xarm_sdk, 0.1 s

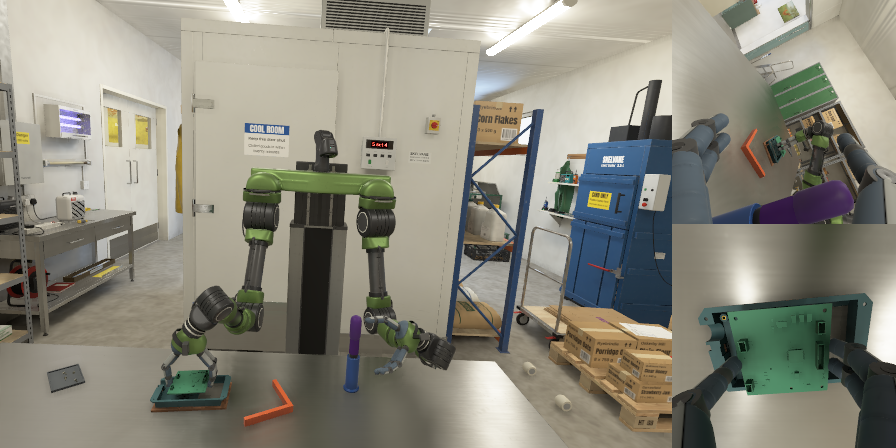R 545 -331 816, -2 1 -100, -11 99 2, 92, tips 0 -55 146, 12 54 146, -12 54 147. L 561 173 950, 50 -87 0, -43 -25 87, 118, tips 0 68 145, 12 -67 146, -12 -67 147. Base. Camera 1473 0 1433, -98 5 -17, 4 100 6
right.set_servo_cartesian([545.3, -330.5, 815.7, 179.1, -1.0, -173.6])
right.set_gripper_position(617)
right.move_thumb(0.0, -54.5, 145.5)
right.move_index(11.5, 54.3, 146.3)
right.move_middle(-11.5, 54.1, 146.6)
left.set_servo_cartesian([561.0, 173.1, 949.6, 89.8, -29.8, 30.2])
left.set_gripper_position(796)
left.move_thumb(0.0, 68.2, 145.3)
left.move_index(11.5, -67.1, 146.2)
left.move_middle(-11.5, -66.9, 146.8)
base.move(0.0, 0.0, 0.0)

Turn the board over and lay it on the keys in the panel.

right.set_servo_cartesian([545.1, -331.1, 803.0, 179.4, -2.7, -173.6])
right.set_gripper_position(518)
right.move_thumb(0.0, -46.5, 146.1)
right.move_index(11.5, 47.1, 146.7)
right.move_middle(-11.5, 48.1, 147.0)
left.set_servo_cartesian([561.3, 173.4, 949.5, 89.8, -29.8, 30.2])
left.set_gripper_position(795)
left.move_thumb(0.0, 67.9, 145.4)
left.move_index(11.5, -66.4, 146.3)
left.move_middle(-11.5, -66.2, 146.5)
